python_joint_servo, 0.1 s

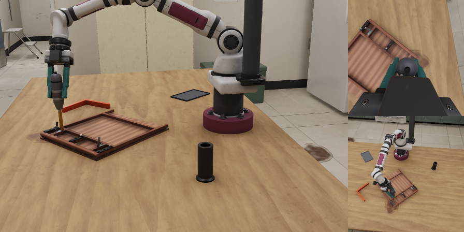R joints 10 56 55 2 83 -118, 554 -2 904, 11 39 -92, 97 -26 0, 36. Camera 360 1285 1254, -13 -94 -33, -99 14 -2
arm.servo_j([0.181, 0.969, 0.954, 0.031, 1.442, -2.059])
arm.gripper.move(0.036)

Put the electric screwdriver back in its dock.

arm.servo_j([0.180, 0.971, 0.961, 0.036, 1.427, -2.057])
arm.gripper.move(0.000)
